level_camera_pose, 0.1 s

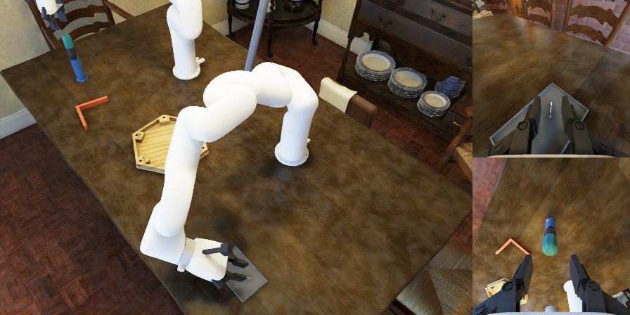R -700 799 1368, -1 100 0, 20 0 98, 56. L 7 1030 443, 88 45 -11, -13 0 -99, 32. Camera 1084, 0 77 64, 100 0 0
R325700592499600500520500598056 L502758361588545489487500401032

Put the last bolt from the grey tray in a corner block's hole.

L501758361588545488486500401011
